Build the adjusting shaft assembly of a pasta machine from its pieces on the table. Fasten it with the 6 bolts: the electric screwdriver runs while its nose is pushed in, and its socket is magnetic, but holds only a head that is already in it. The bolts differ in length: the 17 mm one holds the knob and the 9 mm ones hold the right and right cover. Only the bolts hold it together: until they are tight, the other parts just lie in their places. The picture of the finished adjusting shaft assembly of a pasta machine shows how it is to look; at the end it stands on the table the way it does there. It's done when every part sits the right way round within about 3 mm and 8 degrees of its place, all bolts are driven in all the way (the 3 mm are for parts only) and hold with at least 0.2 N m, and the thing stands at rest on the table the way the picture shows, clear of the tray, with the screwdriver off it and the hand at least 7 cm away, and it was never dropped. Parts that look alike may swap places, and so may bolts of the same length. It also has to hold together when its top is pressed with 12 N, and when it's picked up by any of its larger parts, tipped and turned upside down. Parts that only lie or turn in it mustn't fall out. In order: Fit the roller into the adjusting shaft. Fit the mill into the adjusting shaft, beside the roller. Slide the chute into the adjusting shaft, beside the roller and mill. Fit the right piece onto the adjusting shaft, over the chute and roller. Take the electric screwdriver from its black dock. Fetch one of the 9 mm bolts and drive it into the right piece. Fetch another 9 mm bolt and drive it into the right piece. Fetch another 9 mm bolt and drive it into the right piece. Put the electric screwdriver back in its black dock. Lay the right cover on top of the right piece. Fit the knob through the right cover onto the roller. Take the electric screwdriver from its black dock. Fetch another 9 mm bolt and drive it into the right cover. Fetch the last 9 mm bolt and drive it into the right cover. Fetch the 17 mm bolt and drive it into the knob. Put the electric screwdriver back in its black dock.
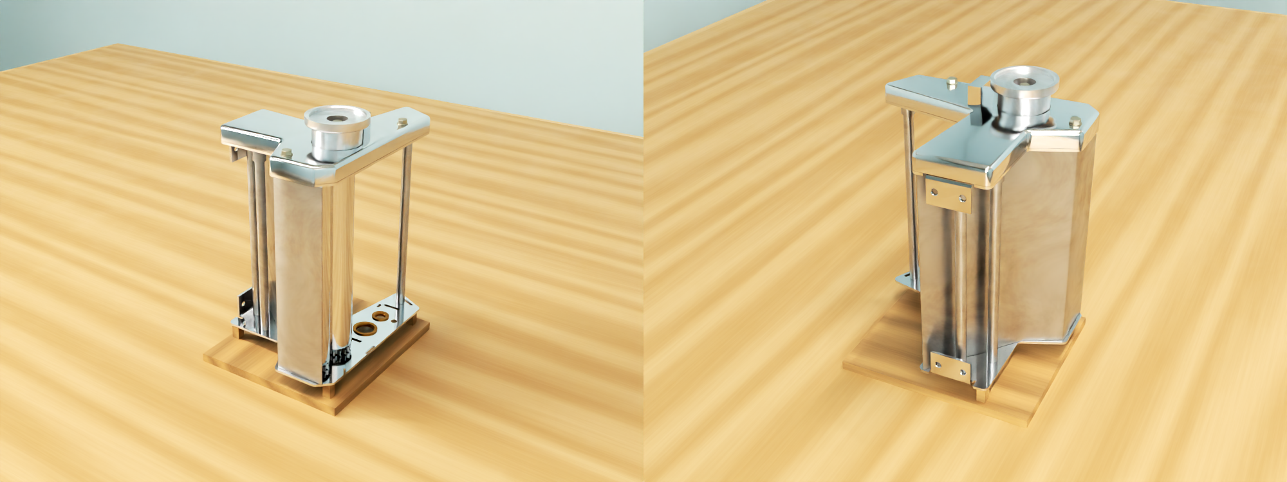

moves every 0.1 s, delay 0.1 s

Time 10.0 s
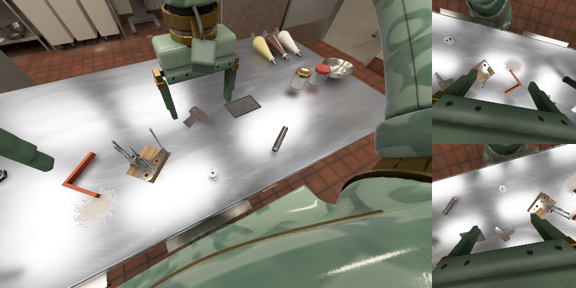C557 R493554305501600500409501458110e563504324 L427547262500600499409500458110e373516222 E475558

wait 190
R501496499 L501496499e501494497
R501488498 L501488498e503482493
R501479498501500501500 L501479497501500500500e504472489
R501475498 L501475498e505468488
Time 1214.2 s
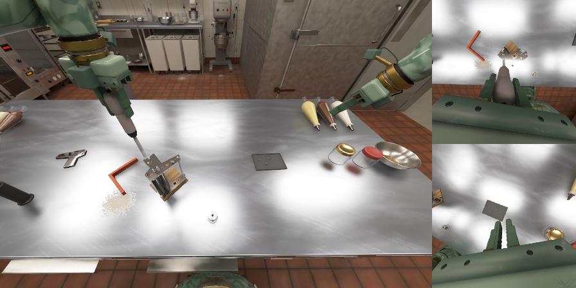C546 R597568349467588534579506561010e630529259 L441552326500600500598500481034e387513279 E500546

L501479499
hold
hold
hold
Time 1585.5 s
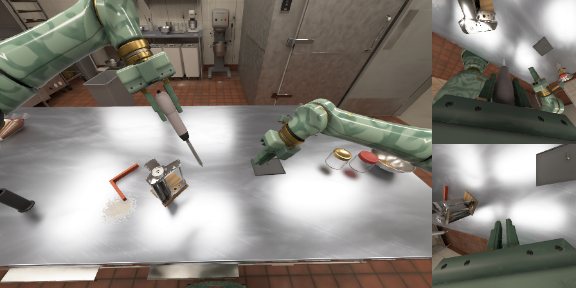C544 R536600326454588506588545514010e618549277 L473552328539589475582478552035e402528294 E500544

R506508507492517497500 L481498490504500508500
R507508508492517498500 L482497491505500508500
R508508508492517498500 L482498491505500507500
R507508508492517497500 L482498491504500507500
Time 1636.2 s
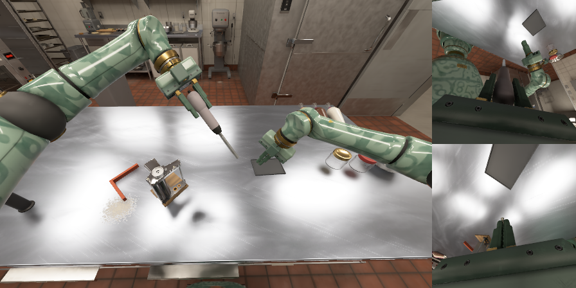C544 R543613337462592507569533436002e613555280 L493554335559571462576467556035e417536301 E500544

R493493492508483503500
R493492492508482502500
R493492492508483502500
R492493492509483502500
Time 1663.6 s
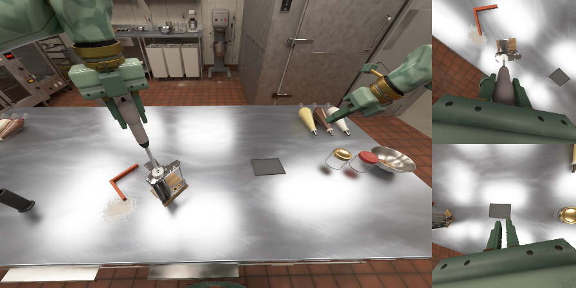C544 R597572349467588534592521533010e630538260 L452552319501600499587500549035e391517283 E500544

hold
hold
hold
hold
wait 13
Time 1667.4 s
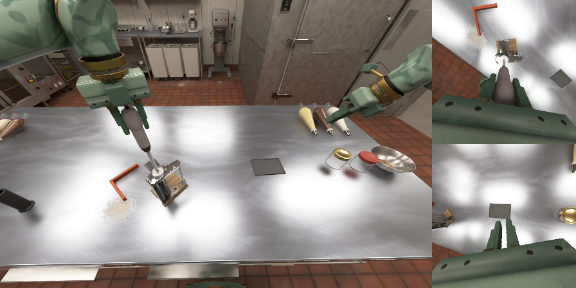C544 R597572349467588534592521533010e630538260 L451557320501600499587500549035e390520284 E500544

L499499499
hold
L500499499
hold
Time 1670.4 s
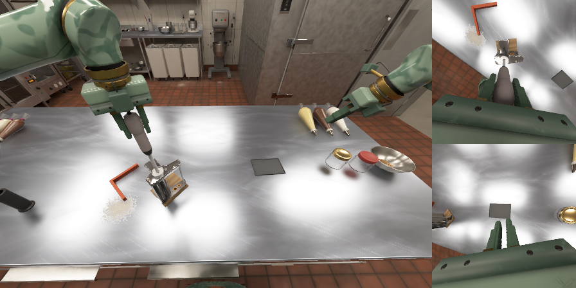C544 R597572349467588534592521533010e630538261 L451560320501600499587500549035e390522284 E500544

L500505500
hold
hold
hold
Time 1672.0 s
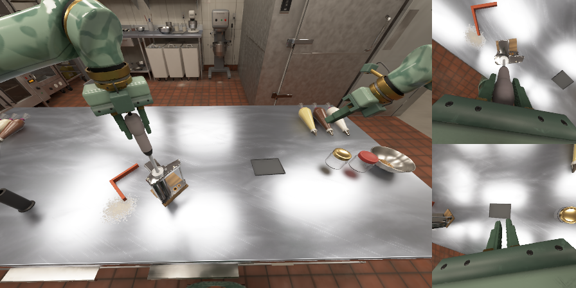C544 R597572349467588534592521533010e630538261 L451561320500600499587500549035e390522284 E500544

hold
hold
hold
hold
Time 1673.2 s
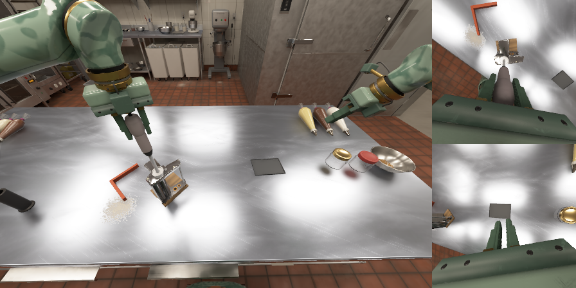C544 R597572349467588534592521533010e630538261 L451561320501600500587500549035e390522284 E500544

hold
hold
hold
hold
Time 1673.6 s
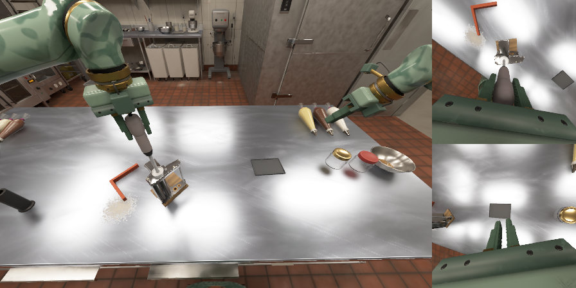C544 R597572349467588534592521533010e630538261 L451561320500600499587500549035e390522284 E500544

hold
hold
hold
hold
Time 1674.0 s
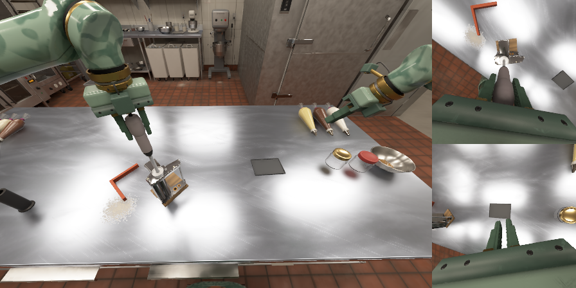C544 R597572349467588534592521533010e630538261 L451561320500600499587500549035e390522284 E500544

hold
hold
hold
hold
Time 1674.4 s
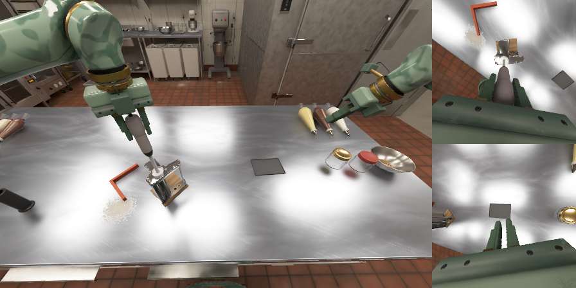C544 R597572349467588534592521533010e630538261 L451562320500600499587500549035e390522284 E500544

hold
hold
hold
hold
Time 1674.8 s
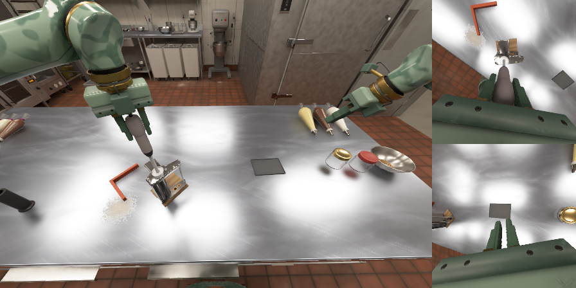C544 R597572349467588534592521533010e630538261 L451562320501600499587500549035e390523284 E500544

hold
hold
hold
hold
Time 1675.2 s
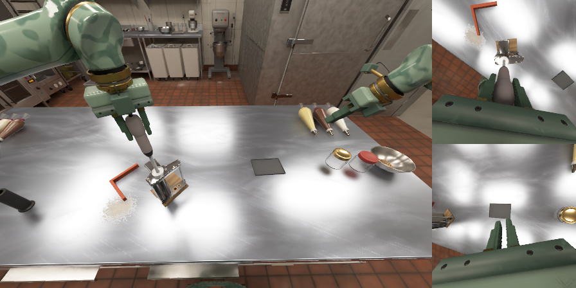C544 R597572349467588534592521533010e630538261 L451562320501600499587500550035e390523284 E500544

hold
hold
hold
hold
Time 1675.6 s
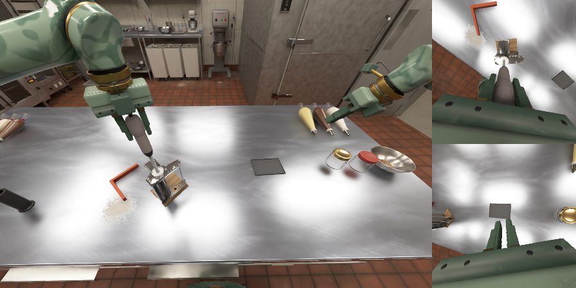C544 R597572349467588534592521533010e630538261 L451562320501600499587500549035e390523284 E500544

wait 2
L500502500
L500499500
L500495500
L499493500
L499488499
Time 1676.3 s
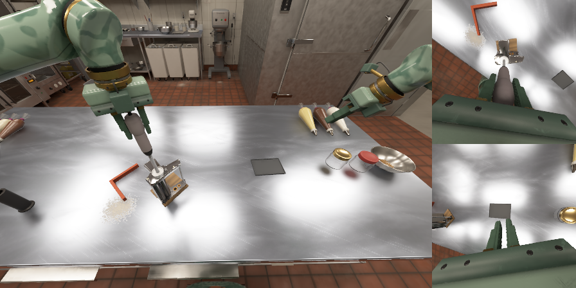C544 R597572349467588534592521533010e630538260 L451561320501600499587500549035e390522284 E500544

L500480499
L500476499
L500475500
L499478499
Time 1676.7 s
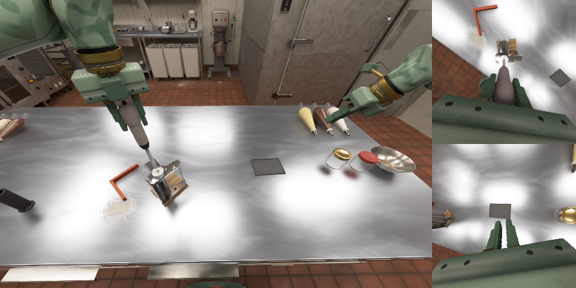C544 R597572349467588534592521533010e630538260 L451553320501600499587500549035e391518283 E500544

L499487499
hold
hold
hold
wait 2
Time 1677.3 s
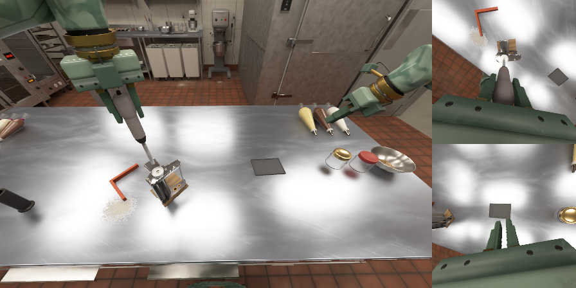C544 R597572349467588534592521533010e630538260 L450549320501600499587500549035e392514283 E500544

hold
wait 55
B500504500
B500512500
B500520500
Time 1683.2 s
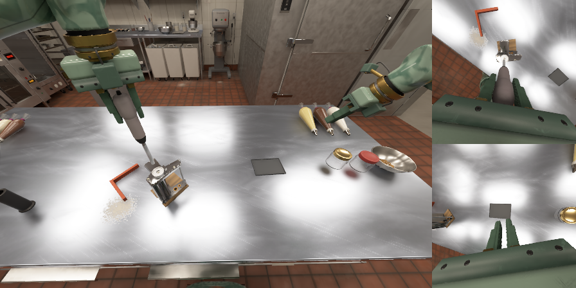C544 R596572349467588534592521533010e630538260 L450548320500600499587500549035e391514282 E500544

L497499499 B500527500
B500534499
B499541499
B499547499
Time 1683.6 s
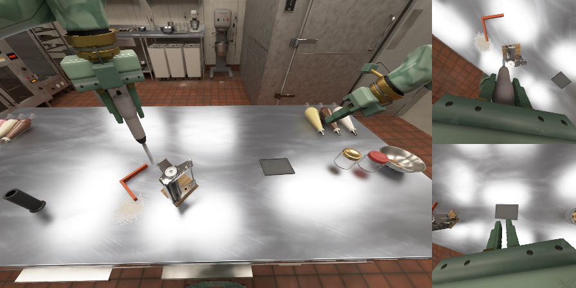C544 R597572349467588534592521533010e631538261 L451549320500600499587500549035e393514282 E500544

B500552500
B500556500
B499561499
B499564499
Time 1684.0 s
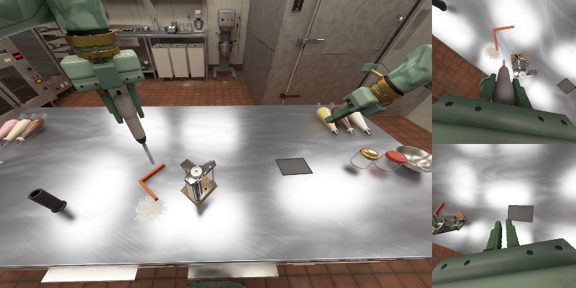C544 R597572349467588534592521533010e630538260 L451549320501600499587500549035e391514282 E500544

B500565499
B500566499
B499566499
B499565499
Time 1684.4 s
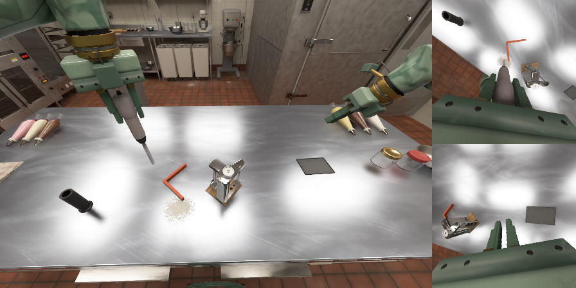C544 R597572349467588534592521533010e633538260 L451549320501600499587500549035e395514282 E500544

B500562500
B500559500
B500555499
B499550499
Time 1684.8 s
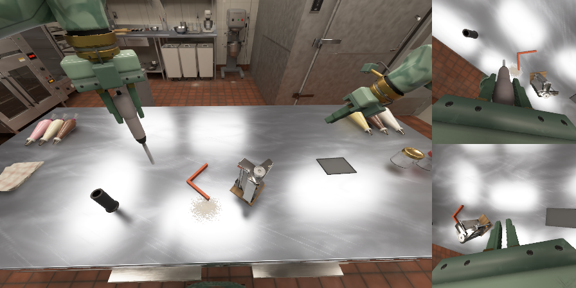C544 R597572349467588534592521533010e633538260 L451549320501600499587500549035e395514282 E500544

B499545500
B500539500
B500532499
B500524499
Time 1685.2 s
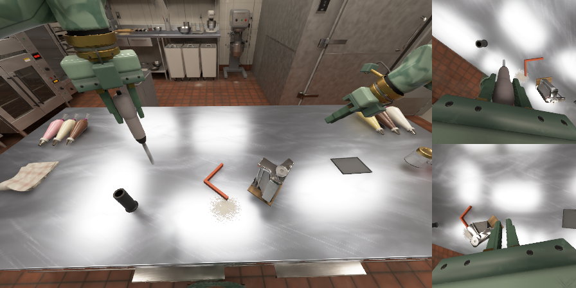C544 R597572349467588534592521533010e630538261 L451549320501600499587500549035e392514283 E500544

B500516500
B500509500
hold
hold
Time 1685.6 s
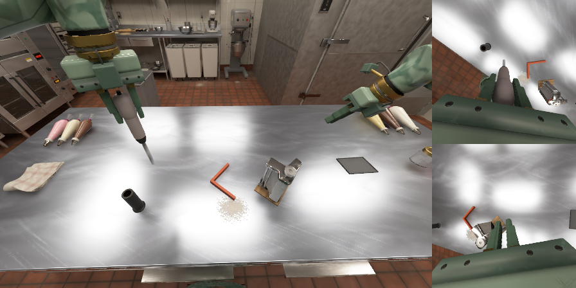C544 R597572349467588534592521533010e630538261 L451549320501600499587500549035e392514283 E500544

hold
hold
hold
hold
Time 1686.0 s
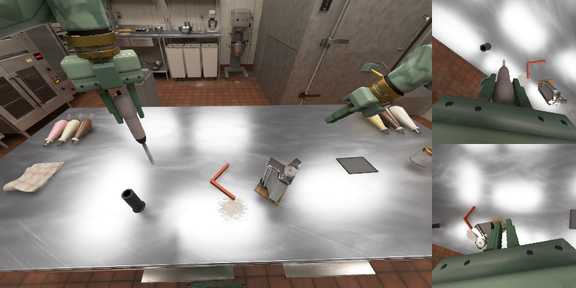C544 R597572349467588534592521533010e630538260 L451549320501600499587500549035e392514283 E500544

hold
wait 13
L496500497
L488504493
L478509489
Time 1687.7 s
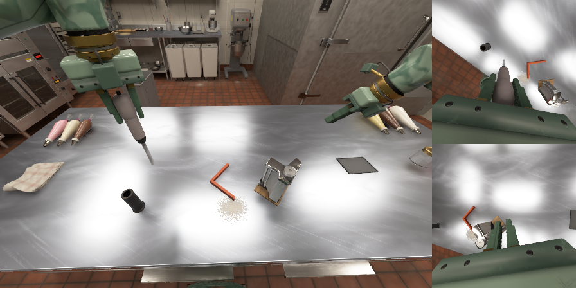C544 R597572349467588534592521533010e630538260 L450549320501600499587500549035e391515282 E500544

L469513486
L464515484
L461515482
L462516482500499501500
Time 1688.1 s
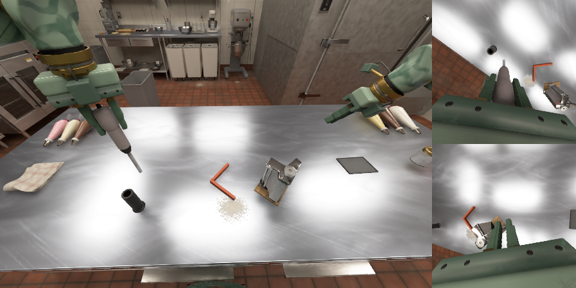C544 R597572349467588534592521533010e630538260 L438554314501600500587499549035e381519274 E500544

L465518483
L473521487
L486522493
L496518497
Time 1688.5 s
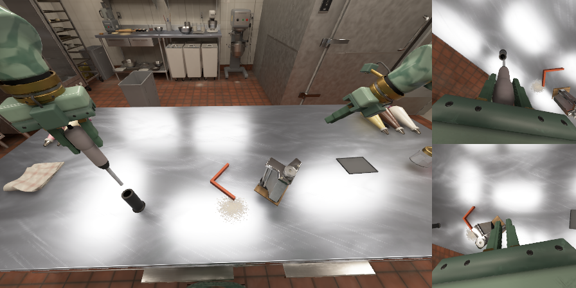C544 R597572349467588534592521533010e630538261 L424563308500600500587500550035e371526261 E500544

L500508499
hold
L500498499
hold
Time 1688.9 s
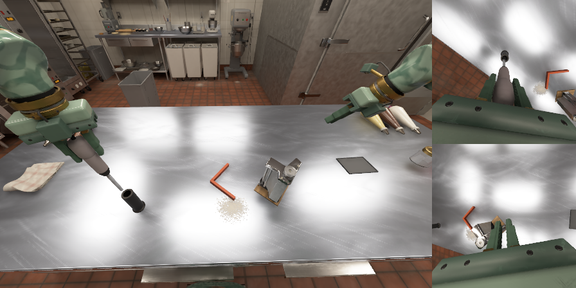C544 R597572349467588534592521533010e630538260 L423568307500600500587500550035e370528260 E500544

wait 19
L500500500
L500507502
L500514503
L500520502
L500523501500500499500
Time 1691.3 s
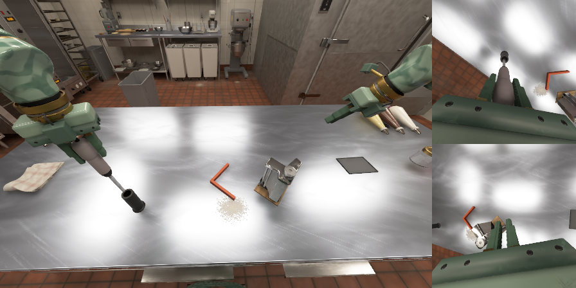C544 R597572349467588534592521533010e630538260 L423571308500600500587500550035e370530260 E500544

L500525500
L500526500
L500527500
L499527499
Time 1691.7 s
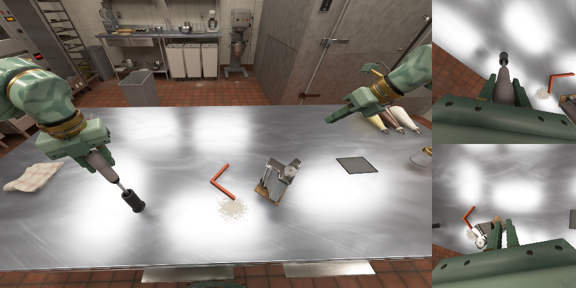C544 R597572349467588534592521533010e630538260 L423582309501600500587499550035e369534260 E500544

L499527499
L500527500
L501526500
L501522499
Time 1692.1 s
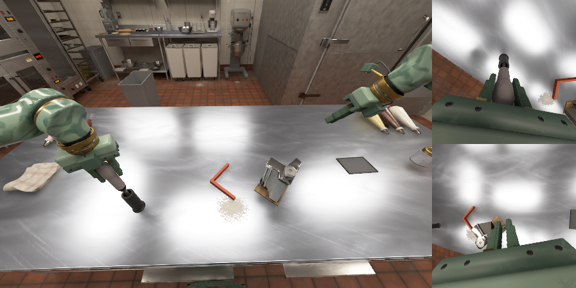C544 R597572349467588534592521533010e630538261 L423595309501600500587499550035e369539260 E500544

L500512499
hold
hold
hold
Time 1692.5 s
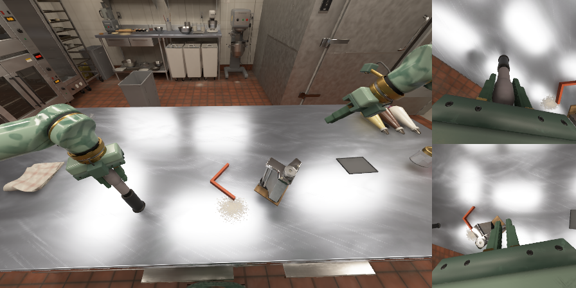C544 R597572349467588534592521533010e630538260 L423601309501600500587499550035e369541260 E500544

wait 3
L500499499
L500500499
hold
L500500499
L500500499
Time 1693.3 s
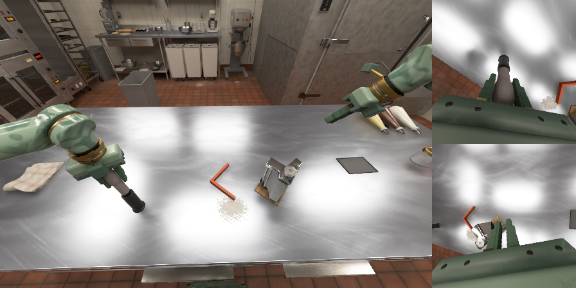C544 R597572349467588534592521533010e630538260 L423601309501600500587499550035e369541260 E500544

L500501499
hold
L500500499
L500500499
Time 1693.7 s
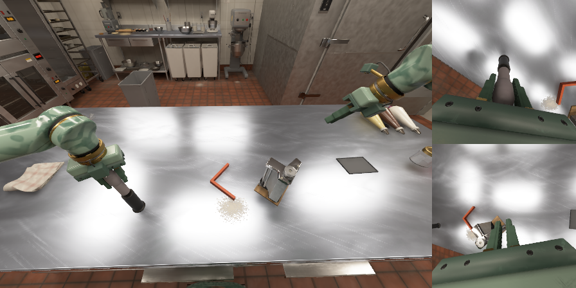C544 R597572349467588534592521533010e630538260 L423602309501600500587499550035e369541260 E500544

L500501499
hold
L500500500
L500501500
L500499500
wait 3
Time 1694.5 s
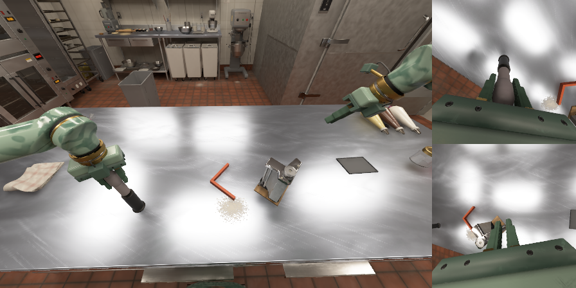C544 R597572349467588534592521533010e630538261 L423603309501600499587499550035e369542260 E500544

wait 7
L500500500500500500519
hold
hold
hold
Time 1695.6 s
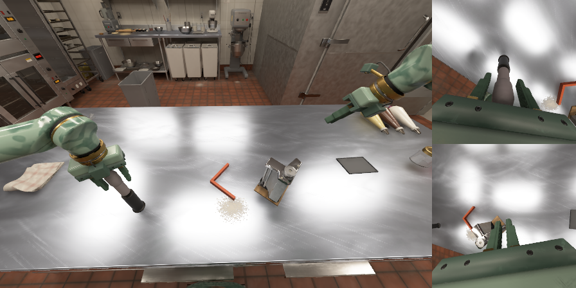C544 R597572349467588534592521533010e630538260 L423603309501600499587499550054e369542260 E500544

L500497499
L500487499
L500476500
L499470500
L499467499
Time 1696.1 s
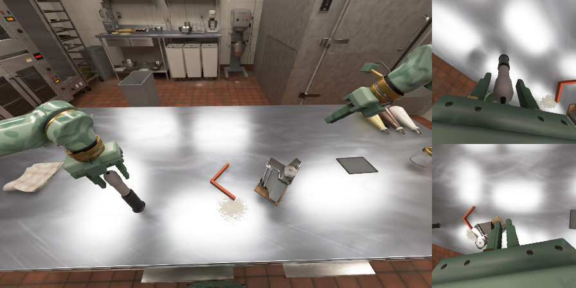C544 R597572349467588534592521533010e630538260 L423598309501600500587499550054e369540260 E500544

L499461499
L499457499
L500459499
L500467499
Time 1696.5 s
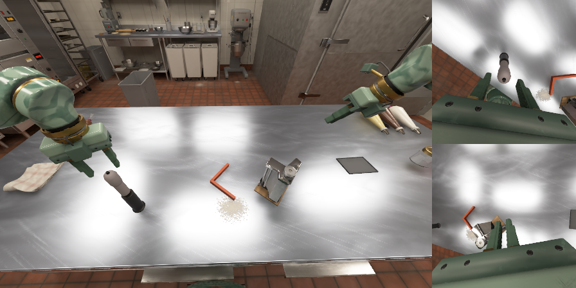C544 R597572349467588534592521533010e630538261 L422584309501600500587499550054e369535259 E500544

L500481499
L500493500
L500499500
hold
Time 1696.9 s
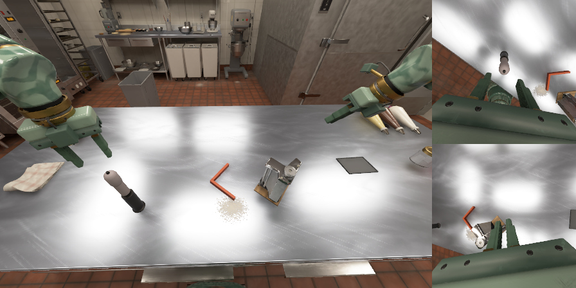C544 R597572349467588534592521533010e630538261 L422572309501600499587499550054e369531260 E500544

hold
hold
hold
hold
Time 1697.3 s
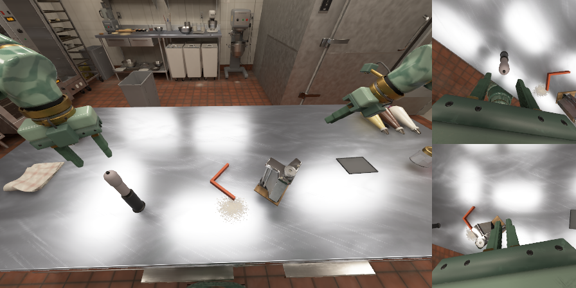C544 R597572349467588534592521533010e630538261 L422573309501600499587499550054e369531260 E500544

hold
hold
hold
hold
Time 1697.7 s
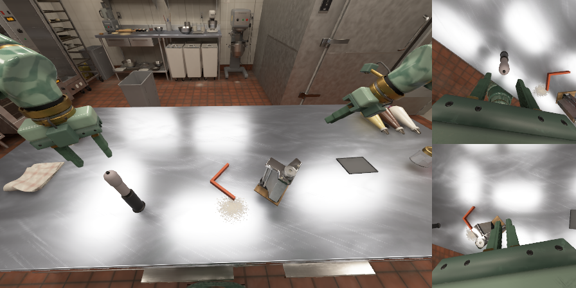C544 R597572349467588534592521533010e630538261 L422573309501600499587499550054e369531260 E500544

done
